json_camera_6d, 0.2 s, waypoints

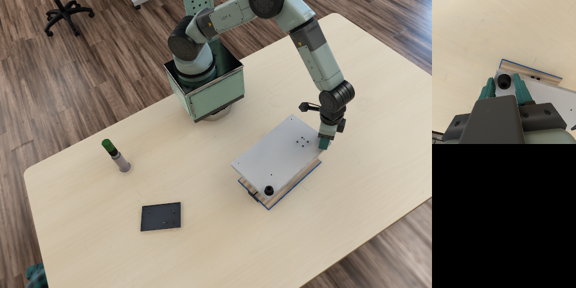R 371 -13 1075, 13 55 82, -35 80 -48, 42. Camera 1084, -13 -54 -83
{"arm": {"position": [0.371, -0.013, 1.075], "rotation": [0.926, 0.226, -0.301, -0.352, 0.804, -0.479], "gripper": 0.042}}

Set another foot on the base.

{"arm": {"position": [0.371, -0.037, 1.054], "rotation": [0.927, 0.230, -0.297, -0.352, 0.808, -0.473], "gripper": 0.042}}
